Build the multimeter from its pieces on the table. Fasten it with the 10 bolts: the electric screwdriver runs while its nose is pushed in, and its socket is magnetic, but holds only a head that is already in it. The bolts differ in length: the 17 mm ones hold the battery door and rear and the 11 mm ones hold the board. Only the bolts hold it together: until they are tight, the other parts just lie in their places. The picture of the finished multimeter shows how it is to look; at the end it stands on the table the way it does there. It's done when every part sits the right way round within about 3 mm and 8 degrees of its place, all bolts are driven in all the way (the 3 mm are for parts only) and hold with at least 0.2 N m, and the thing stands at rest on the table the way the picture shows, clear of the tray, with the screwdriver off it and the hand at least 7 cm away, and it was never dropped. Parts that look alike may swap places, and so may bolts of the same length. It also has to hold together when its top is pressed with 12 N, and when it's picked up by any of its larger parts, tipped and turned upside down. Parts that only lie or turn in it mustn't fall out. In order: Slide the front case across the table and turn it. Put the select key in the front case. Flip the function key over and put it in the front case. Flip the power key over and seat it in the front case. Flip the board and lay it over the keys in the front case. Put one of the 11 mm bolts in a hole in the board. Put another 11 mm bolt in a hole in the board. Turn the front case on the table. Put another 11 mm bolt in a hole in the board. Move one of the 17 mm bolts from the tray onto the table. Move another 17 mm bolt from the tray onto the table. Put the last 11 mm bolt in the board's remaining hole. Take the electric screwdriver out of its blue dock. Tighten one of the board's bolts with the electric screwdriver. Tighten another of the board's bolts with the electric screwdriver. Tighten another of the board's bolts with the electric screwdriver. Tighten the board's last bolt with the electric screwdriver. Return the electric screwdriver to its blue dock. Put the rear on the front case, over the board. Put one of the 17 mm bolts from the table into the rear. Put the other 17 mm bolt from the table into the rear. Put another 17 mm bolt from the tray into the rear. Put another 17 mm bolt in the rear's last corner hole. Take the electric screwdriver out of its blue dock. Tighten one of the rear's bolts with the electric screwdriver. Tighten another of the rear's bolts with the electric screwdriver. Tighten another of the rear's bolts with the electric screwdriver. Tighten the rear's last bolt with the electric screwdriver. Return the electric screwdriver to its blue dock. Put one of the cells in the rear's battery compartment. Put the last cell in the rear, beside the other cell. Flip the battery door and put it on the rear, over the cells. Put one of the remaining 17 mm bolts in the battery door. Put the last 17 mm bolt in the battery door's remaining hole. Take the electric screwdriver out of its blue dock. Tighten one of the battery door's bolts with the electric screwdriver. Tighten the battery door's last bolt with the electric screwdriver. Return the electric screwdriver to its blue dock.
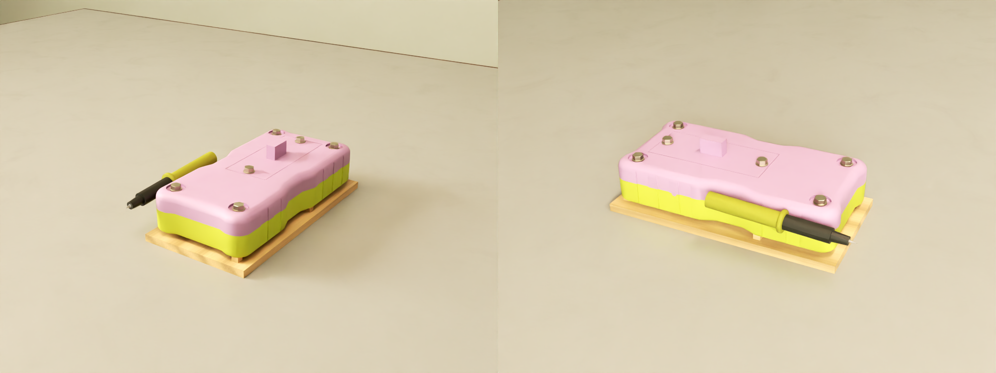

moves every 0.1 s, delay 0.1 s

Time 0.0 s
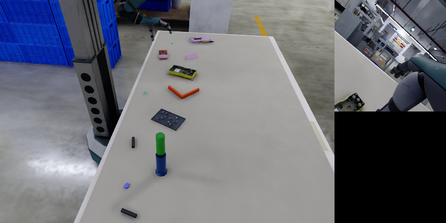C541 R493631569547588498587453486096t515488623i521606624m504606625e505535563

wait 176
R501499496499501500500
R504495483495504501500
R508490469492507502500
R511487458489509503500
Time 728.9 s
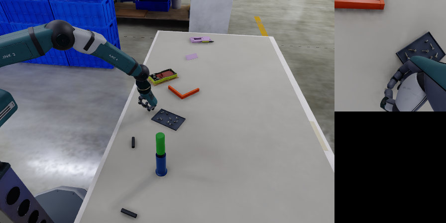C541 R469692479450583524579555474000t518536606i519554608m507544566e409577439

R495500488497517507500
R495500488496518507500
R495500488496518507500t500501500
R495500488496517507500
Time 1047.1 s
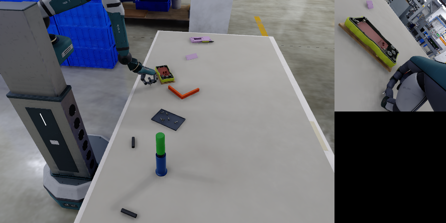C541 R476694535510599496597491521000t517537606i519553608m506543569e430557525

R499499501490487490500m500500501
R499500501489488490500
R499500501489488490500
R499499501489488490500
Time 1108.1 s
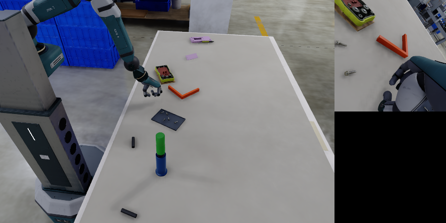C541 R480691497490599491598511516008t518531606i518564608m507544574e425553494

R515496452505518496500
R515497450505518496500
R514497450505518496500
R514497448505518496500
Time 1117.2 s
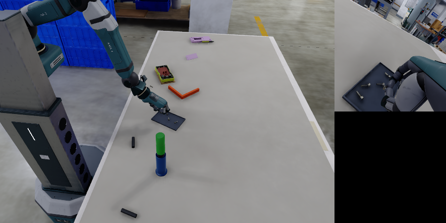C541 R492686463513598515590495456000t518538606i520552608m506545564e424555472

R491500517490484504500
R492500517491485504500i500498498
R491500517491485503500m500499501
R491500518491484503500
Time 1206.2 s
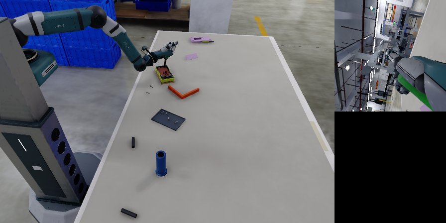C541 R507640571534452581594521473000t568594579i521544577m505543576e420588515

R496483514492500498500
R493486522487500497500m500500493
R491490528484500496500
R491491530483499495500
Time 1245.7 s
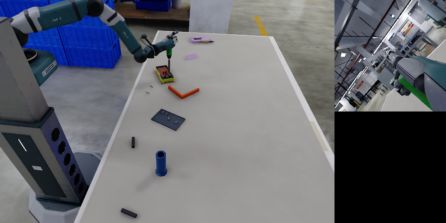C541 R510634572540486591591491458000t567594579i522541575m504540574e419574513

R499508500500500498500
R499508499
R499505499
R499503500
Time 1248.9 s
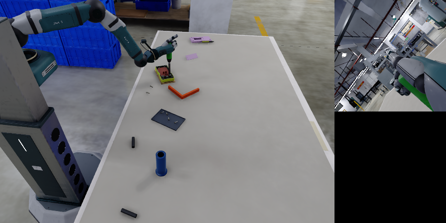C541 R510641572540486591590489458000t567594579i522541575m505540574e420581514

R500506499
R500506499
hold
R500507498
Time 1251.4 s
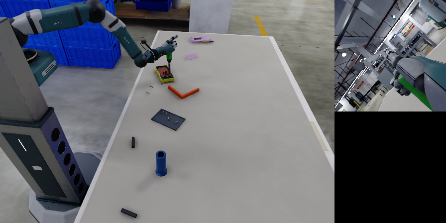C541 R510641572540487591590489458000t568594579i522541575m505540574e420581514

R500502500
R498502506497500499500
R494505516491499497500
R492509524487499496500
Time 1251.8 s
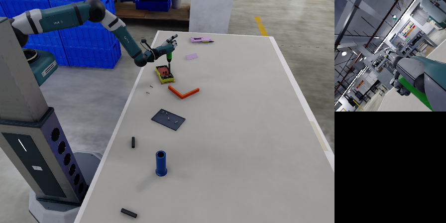C541 R509641574540490591590487459000t568594579i522541575m505540574e420580514

R491512528485498495500
R491514529483498495500
R491517529482498495500
R491519527483498496500m501501492
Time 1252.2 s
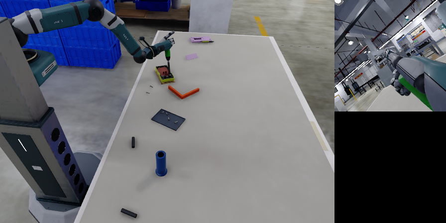C541 R506646585537508592590472466000t568594579i521540575m505540574e418581518

R491520526484497497500
R494514517488498498500
R497506507
R499499501
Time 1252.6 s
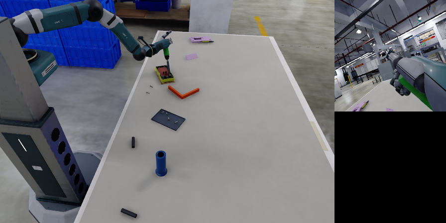C541 R503652594535524590590463475000t568594579i521540575m505540573e415582522

R499496500
R500490497502500500500
R501482493505501501500
R503478486509502502500
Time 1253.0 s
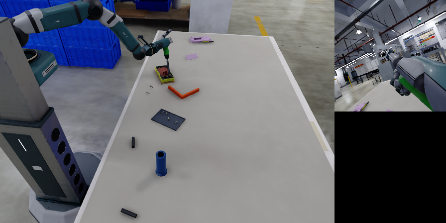C541 R503650594535524590590463475000t567594579i521540575m505540573e415581521

R506478479513502504500
R508481475515503505500
R509480473516503504500
R508481473516502504500
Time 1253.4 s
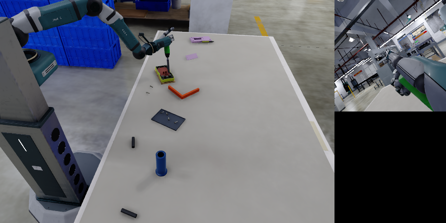C541 R505641586537510592590473467000t567594579i521540575m505539573e417575518

R508481473516502504500
R507483477514501503500
R506486481511501502500
R504490488507501501500
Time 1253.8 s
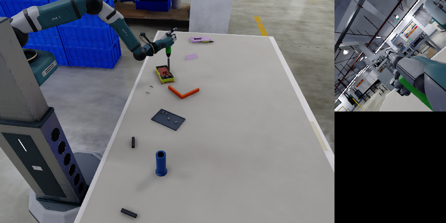C541 R509632574540489591590487459000t567594579i521540575m505539573e419572514

R502495495503500501500
hold
R500500500
hold
hold
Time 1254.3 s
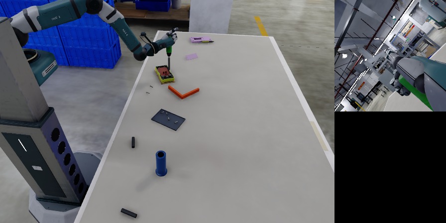C541 R510630572540485590590490458000t567594579i521540575m505539573e419571513

hold
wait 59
R500498490499501500500
R500495475499503500500
R501493460499505500500
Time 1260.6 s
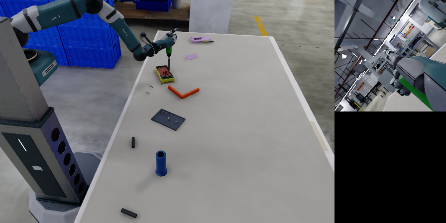C541 R510630569541485590590490457000t567594579i521540575m505539573e419571512

R501493452500507500500
R502492448500508500500
R502491448500508500500
R502491447499508500500
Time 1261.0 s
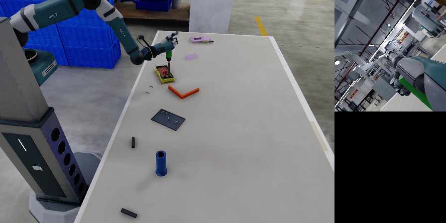C541 R510627549550485585585490448000t567594579i521540575m505539573e421564505

R502492446499508500500
R502492446500509499500
R502493447500509500500
R502492447500509500500
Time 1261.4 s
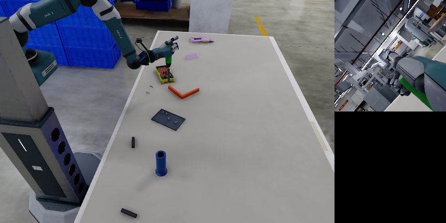C541 R511624527560485579578489438000t567594579i521540575m505539573e422558495

R502492446500509500500
R502492446500509500500
R502492446500509500500
R502492446499509500500
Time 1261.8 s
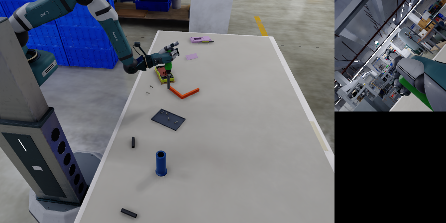C541 R512621507568485571571489430000t567594579i521540575m505539573e423554485

R502492446499509500500
R502492445500509500500
R502492445500509500500
R501492445499510500500
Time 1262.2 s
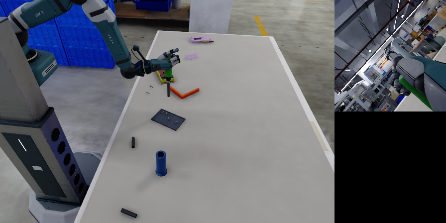C541 R513618485577485562561489421000t567594579i521540575m505539573e422551474

R501492446499509500500
R502492446500509500500
R502492446500509500500
R501493448500509500500
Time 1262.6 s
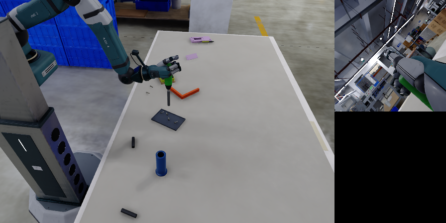C541 R514615462585485551550488414000t567594579i521540575m505539573e420549464

R500493451500508500500
R500495464499506501500
R500497482499503501500
hold
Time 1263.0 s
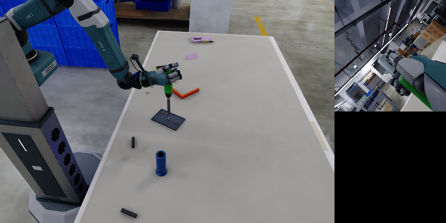C541 R514613442590485541539488409000t567594579i521540575m505539573e419548456

hold
hold
B499500500
B491500500
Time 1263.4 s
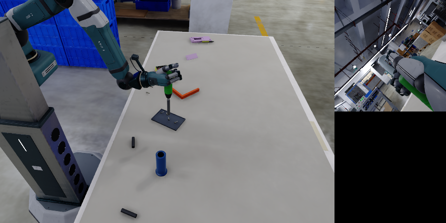C541 R514613442590485541539488409000t567594579i521540575m505539573e418548456

B478500500
B463500500
B452500499
R500499498 B443500499
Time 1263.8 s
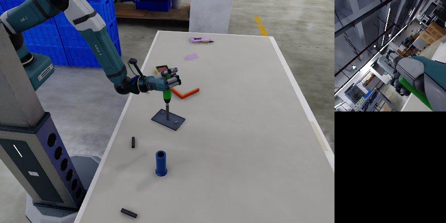C541 R513613431590485540539488409000t567594579i521540575m505539573e417548448

R500500499500500501500 B438500499
B437500499
R499499500 B441500499
B449500499
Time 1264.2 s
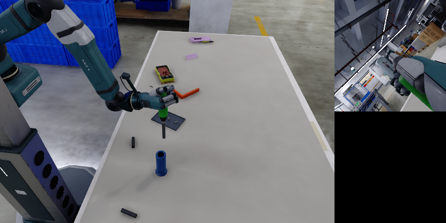C541 R509613405590485540539489408000t567594579i521540575m505539573e414548423

R500499503 B460500500
B474500500
B488500500
hold
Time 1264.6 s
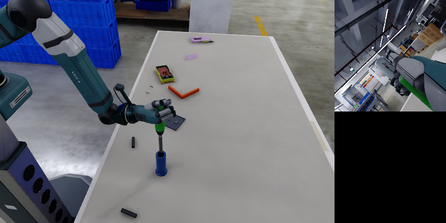C541 R506613390590485540539488409000t567594579i521540575m505539573e411548406

hold
hold
hold
hold
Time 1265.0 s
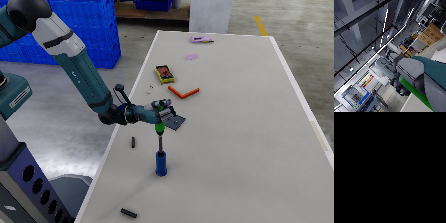C541 R507613391590485540539488409000t567594579i521540575m505539573e411548405

hold
hold
hold
hold
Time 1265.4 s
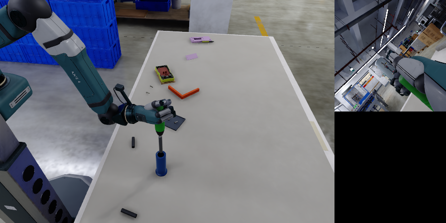C541 R507613391590485540539488409000t567594579i521540575m505539573e411548405

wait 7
R500501500
R500503500
R500505501
R500505501
R500505501
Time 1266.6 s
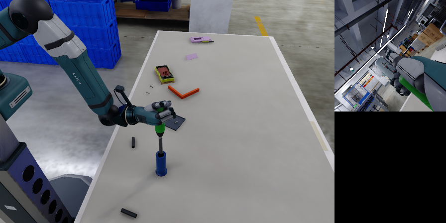C541 R507615391590485540539488409000t567594579i521540575m505539573e411549405

R500505500
R500506500
R500506500
R499505500
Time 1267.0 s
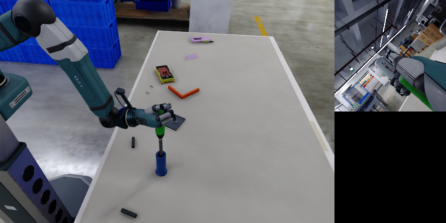C541 R507617391590485540539488409000t567594579i521540575m505539573e412551405

R499505500
R500505500
R500504501
hold
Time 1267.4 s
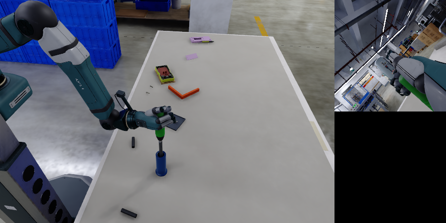C541 R507619391590485540539488409000t567594579i521540575m505539573e413553405

hold
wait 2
R500501500
R500509500
R500520500
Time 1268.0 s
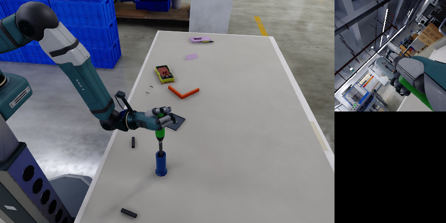C541 R507620391590485540539488409000t567594579i521540575m505539573e414553405

R500527500
R499529501
R499528501
R499528500
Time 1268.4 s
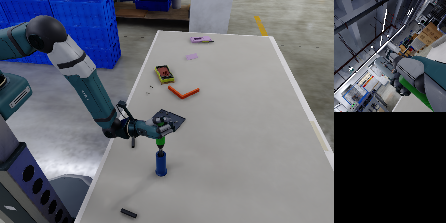C541 R507630391590485540539488409000t567594579i521540575m505539573e417562404

R500524500
R500520500
R500515500
R500513500500500500500
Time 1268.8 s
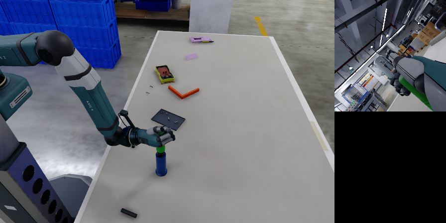C541 R507641391590485540539488409000t567594579i521540575m505539573e419571403

R500507500i501503496m500503497
Rt498501501i501507501m500508504
Ri501513504m500514509
Rt497502500i500511503
